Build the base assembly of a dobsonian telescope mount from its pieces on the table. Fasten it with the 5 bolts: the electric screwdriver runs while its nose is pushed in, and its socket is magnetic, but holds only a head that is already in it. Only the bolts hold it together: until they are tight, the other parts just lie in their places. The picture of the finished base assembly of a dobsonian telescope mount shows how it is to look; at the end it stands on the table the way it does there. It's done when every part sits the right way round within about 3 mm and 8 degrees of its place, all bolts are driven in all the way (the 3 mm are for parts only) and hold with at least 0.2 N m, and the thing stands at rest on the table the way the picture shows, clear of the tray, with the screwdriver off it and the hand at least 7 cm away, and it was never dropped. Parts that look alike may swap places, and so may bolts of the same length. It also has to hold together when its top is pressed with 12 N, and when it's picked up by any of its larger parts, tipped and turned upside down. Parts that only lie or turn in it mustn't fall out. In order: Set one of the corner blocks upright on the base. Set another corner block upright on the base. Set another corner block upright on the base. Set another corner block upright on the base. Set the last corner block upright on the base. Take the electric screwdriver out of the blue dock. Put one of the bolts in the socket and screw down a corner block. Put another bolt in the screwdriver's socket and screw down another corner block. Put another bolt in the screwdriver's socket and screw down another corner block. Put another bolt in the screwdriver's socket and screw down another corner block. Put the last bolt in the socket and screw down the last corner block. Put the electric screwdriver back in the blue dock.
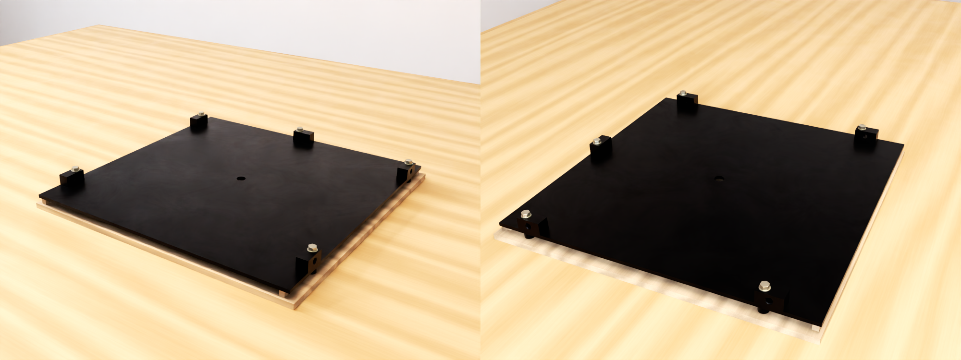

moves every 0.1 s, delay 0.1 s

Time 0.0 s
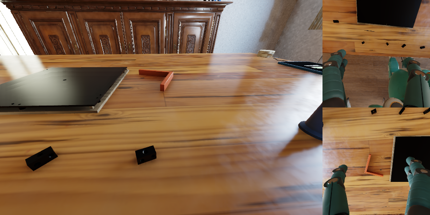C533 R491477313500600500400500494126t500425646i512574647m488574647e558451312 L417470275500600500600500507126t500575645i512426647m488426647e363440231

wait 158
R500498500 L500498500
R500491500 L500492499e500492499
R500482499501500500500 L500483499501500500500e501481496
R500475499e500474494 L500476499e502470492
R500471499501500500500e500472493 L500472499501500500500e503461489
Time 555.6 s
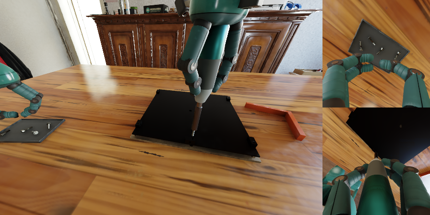C534 R519517296501600501580498560024t500478645i512519646m488518646e585426287 L399548311503600499414502449010t500514629i512487631m488487631e379443256

hold
L500500500
hold
L500500499500500500500
L500500500
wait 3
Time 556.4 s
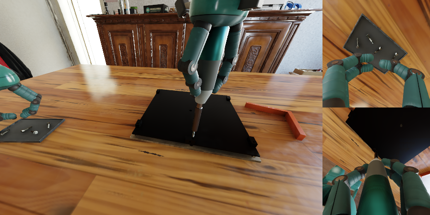C534 R519517296501600501580499560024t500478645i512519646m488518646e585427287 L398548312500600500418500443010t500514629i512487631m488487631e380443256

hold
hold
hold
hold
hold
hold
hold
hold
hold
Rt500524489
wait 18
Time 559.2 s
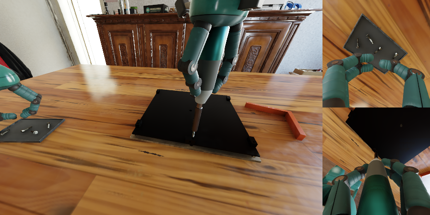C534 R519517296501600501580499560024t500478645i512519646m488518646e585427287 L398548312500600500418500443010t500514629i512487631m488487631e380443256

hold
hold
hold
hold
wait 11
R500501500
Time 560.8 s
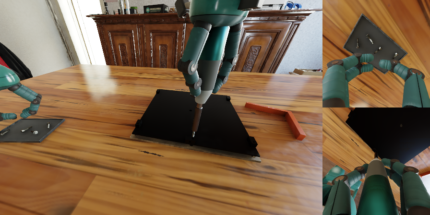C534 R519517296501600501580499560024t500478645i512519646m488518646e585427287 L398548312500600500418500443010t500514629i512487631m488487631e380443256

R501502500
R500502500
R500501500
R500501500
R500501500
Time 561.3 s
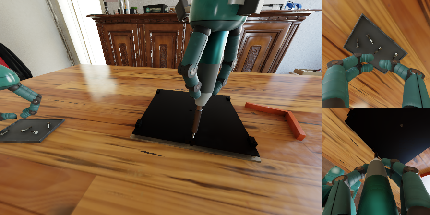C534 R519518296501600501580498560024t500478645i512519646m488518646e585427287 L398548312500600500418500443010t500514629i512487631m488487631e380443256

R500501500
hold
R500500500
hold
hold
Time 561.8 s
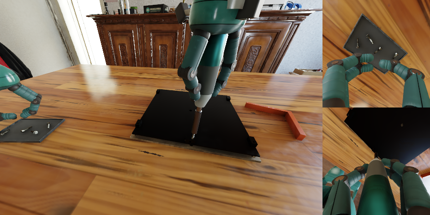C534 R519519296501600501580499560024t500478645i512519646m488518646e585428288 L398548312500600500418500443010t500514629i512487631m488487631e380443256

hold
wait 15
R500500500
R499502499
R499503499
R500503500
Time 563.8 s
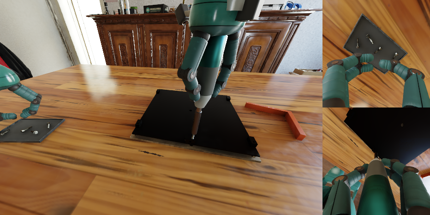C534 R519520296501600501580499560024t500478645i512519646m488518646e585428288 L398548312500600500418500443010t500514629i512487631m488487631e380443256

R501503500
R500502499
R500502499
hold
R500501500
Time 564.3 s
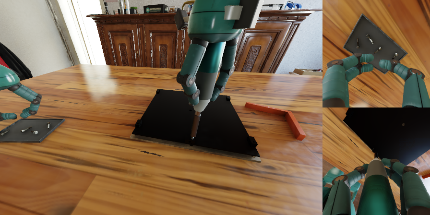C534 R519522296501600501580499560024t500478645i512519646m488518646e584429288 L398548312500600500418500443010t500514629i512487631m488487631e380443256

R500501500
hold
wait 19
R500501500
R500503500
R500505500t500524490
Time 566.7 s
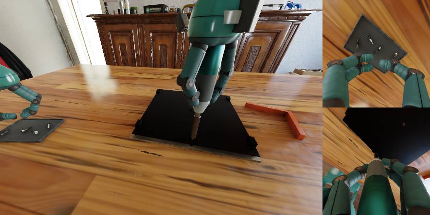C534 R519523296501600501580499560024t500478645i512519646m488518646e584430289 L398548312500600500418500443010t500514629i512487631m488487631e380443256

hold
hold
R500503500
hold
R501504500
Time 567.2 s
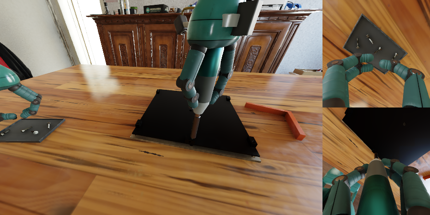C534 R519523296501600501580499560024t500478645i512519646m488518646e584430289 L398548312500600500418500443010t500514629i512487631m488487631e380443257

hold
hold
hold
hold
R500504500
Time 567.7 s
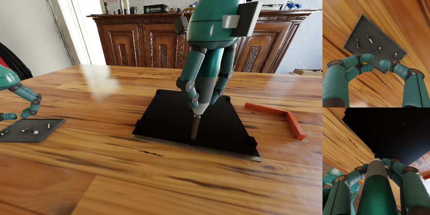C534 R519524296501600501580499560024t500478645i512519646m488518646e584430289 L398548312500600500418500443010t500514629i512487631m488487631e380443257

hold
hold
hold
hold
hold
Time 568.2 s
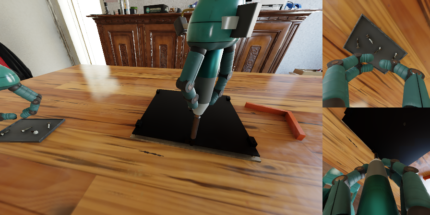C534 R519524296501600501580498560024t500478645i512519646m488518646e584430289 L398548312500600500418500443010t500514629i512487631m488487631e380443257

Re520544507
hold
Rm500482493
hold
hold
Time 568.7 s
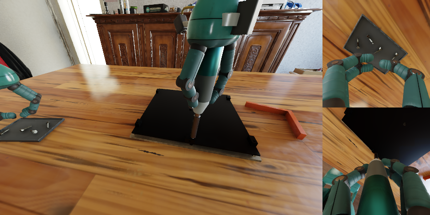C533 R522523298501600501580499560024t500478645i512519646m488518646e591441293 L401548315500600500418500443010t500514629i512487631m488487631e382442260

hold
R501504500
hold
R500504500m500483494
R500504500
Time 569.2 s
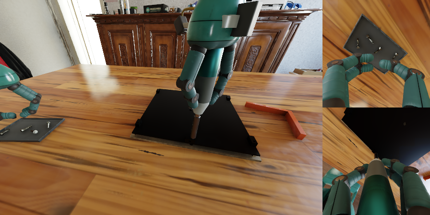C534 R519523296501600501580499560024t500478645i512519646m488518646e589441291 L398548312500600500418500443010t500514629i512487631m488487631e379442257

hold
R501504500
hold
R500504500
R500504500
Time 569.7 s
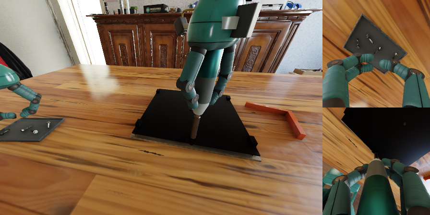C534 R519524296501600501580499560024t500478645i512519646m488518646e589441291 L398548312500600500418500443010t500514629i512487631m488487631e379442257

hold
R501504500
hold
R500504500
R500504500
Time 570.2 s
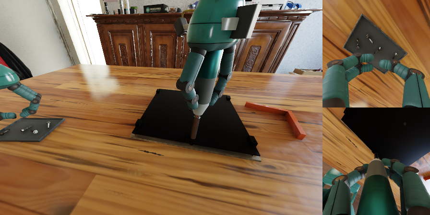C534 R519524296501600501580499560024t500478645i512519646m488518646e589441291 L398548312500600500418500443010t500514629i512487631m488487631e379442257

hold
R501504500
hold
R500504500
R500504500
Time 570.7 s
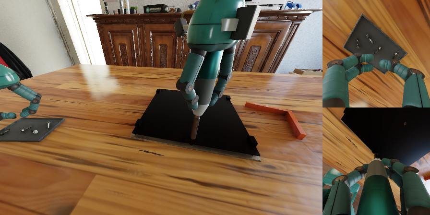C534 R519524296501600501580499560024t500478645i512519646m488518646e589441291 L398548312500600500418500443010t500514629i512487631m488487631e379442257

hold
R501504500
hold
R500505500
hold
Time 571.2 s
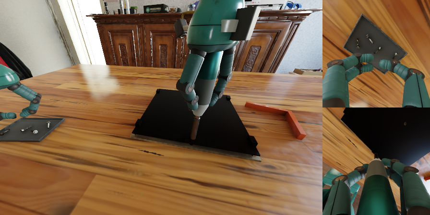C534 R519524296501600501580499560024t500478645i512519646m488518646e589441291 L398548312500600500418500443010t500514629i512487631m488487631e379442257

hold
hold
hold
hold
Re516564503
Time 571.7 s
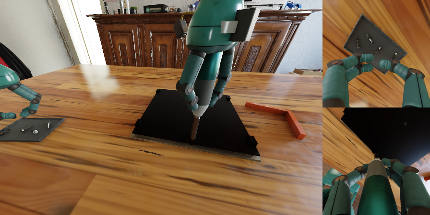C534 R519525296501600501580498561024t500478645i512519646m488518646e588442291 L398548312500600500418500443010t500514629i512487631m488487631e379442257

hold
Rt500523490i500481493m500482493
hold
Ri500482494
R501504500
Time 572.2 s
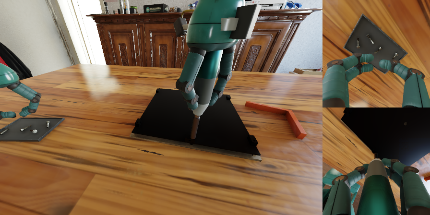C533 R522524298501600501580499560024t500478645i512519646m488519646e595457294 L401547315500600500418500443010t500514629i512487631m488487631e382442260

hold
hold
hold
hold
Ri500482493
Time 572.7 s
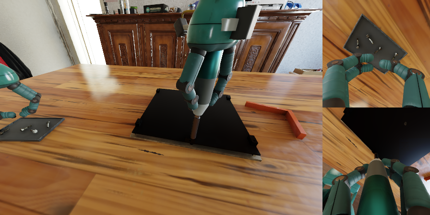C533 R522524298501600501580499560024t500478645i512519646m488519646e595457294 L401548315500600500418500443010t500514629i512487631m488487631e382442260

hold
hold
hold
hold
hold
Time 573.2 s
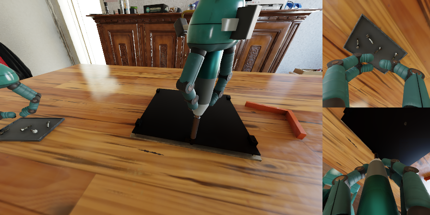C533 R522524298501600501580499560024t500478645i512519646m488519646e595457294 L401548315500600500418500443010t500514629i512487631m488487631e382442260

hold
hold
hold
hold
hold
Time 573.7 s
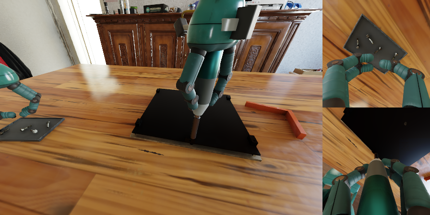C533 R522524298501600501580499560024t500478645i512519646m488519646e595457294 L401548315500600500418500443010t500514629i512487631m488487631e382442260

hold
hold
hold
hold
hold
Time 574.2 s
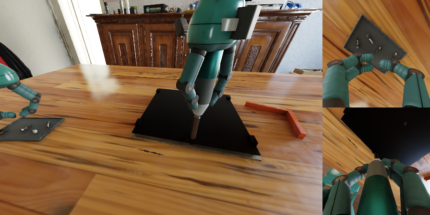C533 R522524298501600501580499560024t500478645i512519646m488519646e595457294 L401548315500600500418500443010t500514629i512487631m488487631e382442260

hold
hold
hold
hold
hold
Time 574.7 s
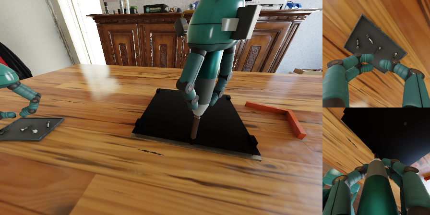C533 R522524298501600501580499560024t500478645i512519646m488519646e595457294 L401548315500600500418500443010t500514629i512487631m488487631e382442260

hold
hold
hold
hold
hold
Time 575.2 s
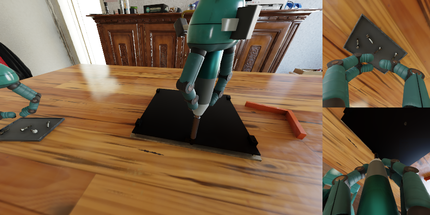C533 R522524298501600501580499560024t500478645i512519646m488519646e595457294 L401548315500600500418500443010t500514629i512487631m488487631e382442260

hold
hold
hold
hold
hold
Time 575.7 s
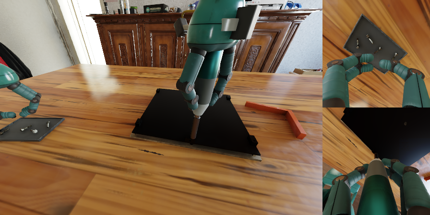C533 R522524298501600501580499560024t500478645i512519646m488519646e595457294 L401548315500600500418500443010t500514629i512487631m488487631e382442260

hold
hold
hold
hold
hold
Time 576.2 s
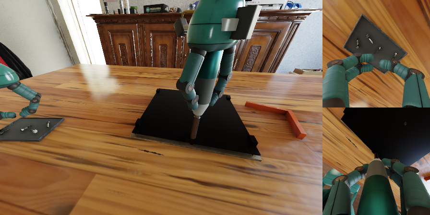C533 R522524298501600501580499560024t500478645i512519646m488519646e595457294 L401548315500600500418500443010t500514629i512487631m488487631e382442260

hold
hold
hold
hold
hold
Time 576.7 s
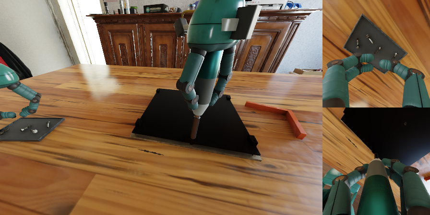C533 R522524298501600501580499560024t500478645i512519646m488519646e595457294 L401548315500600500418500443010t500514629i512487631m488487631e382442260

hold
hold
hold
hold
hold
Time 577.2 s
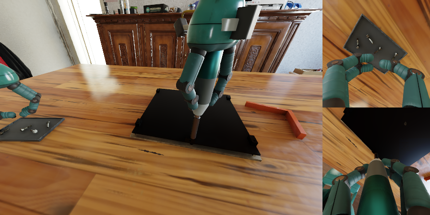C533 R522524298501600501580499560024t500478645i512519646m488519646e595457294 L401548315500600500418500443010t500514629i512487631m488487631e382442260

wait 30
Rm500483494
hold
hold
hold
L500501500
R500503500 L500504500
R500501500 L500507500
R500498500 L500511500500499500500
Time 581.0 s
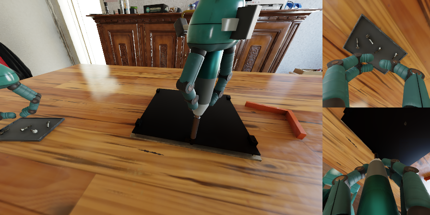C533 R522524298501600501580499560024t500478645i512519646m488519646e595457294 L401548315500600500418500443010t500514629i512487631m488487631e382443260

R501495500 L500514500
R501490500 L501516500
R500483500 L501514500
R499480500 L500512499
R499483499 L500509499
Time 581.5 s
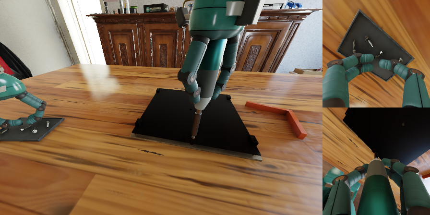C533 R522520298501600501580498560024t500478645i512519646m488519646e596454294 L402555315500600500418500443010t500514629i512487631m488487631e383446262

R500488500 L500506500
R500492500 L500504500
L500502500e503498503
hold
L500501500500499500500
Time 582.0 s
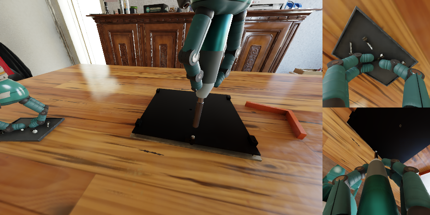C533 R522514298501600501580498560024t500478645i512519646m488519646e596451293 L401558315500600500418500443010t500514629i512487631m488487630e384447264

hold
Rt500524489
Lt500499500
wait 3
Lt500495500i500505500m500505500
hold
Li500505500m500505500
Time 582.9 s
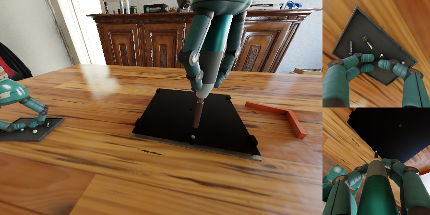C533 R522514298501600501580498560024t500478645i512519646m488519646e596452293 L401558315500600500419500442004t500511629i512489631m488489630e384447264

Lt500497500i500505500m500505500
Lt500497500i500504500m500504500
Lt500501500i500501500m500501500
Lt500498499i500502499m500501499
Lm500501499
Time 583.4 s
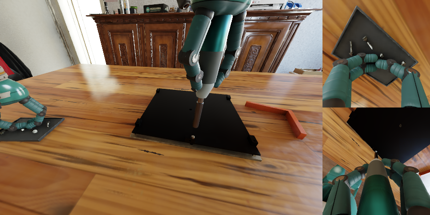C533 R522514298501600501580498560024t500478645i512519646m488519646e596452293 L401558315500600500419500442000t500508629i512495630m488495630e384447264

hold
Lt500498499i500502499m500502499
hold
hold
Lm500501500
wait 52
L500499500
L500498500
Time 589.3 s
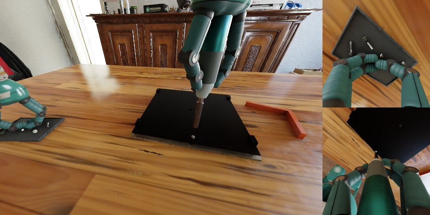C533 R522514298501600501580498560024t500478645i512519646m488519646e596452293 L401558315500600500419500442000t500507629i512495630m488496630e384447264

L500494500
L500490500
R499497499500497501500 L503486499500498498500
R498494499500492502500 L509483498499495495500
R496489499501484502500 L518483496497490491500
